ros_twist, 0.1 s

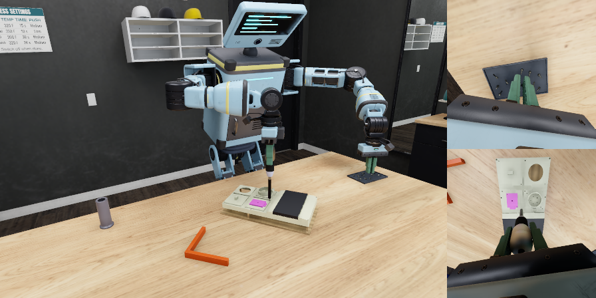R 507 -206 969, 1 -1 -100, -74 67 -1, 34. L 521 338 804, 0 -1 -100, -46 -89 1, 7. Base. Camera 1203 -731 1294, -85 42 -31, 46 89 -5

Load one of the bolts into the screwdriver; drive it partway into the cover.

right_twist: {linear: {x: 0.000, y: 0.000, z: 0.000}, angular: {x: 0.00, y: 0.00, z: 0.00}}
right_gripper: {position: 0.000}
left_twist: {linear: {x: -0.010, y: 0.004, z: -0.039}, angular: {x: 0.00, y: 0.00, z: 0.00}}
left_gripper: {position: 0.009}
cmd_vel: {linear: {x: 0.000, y: 0.000}, angular: {z: 0.00}}
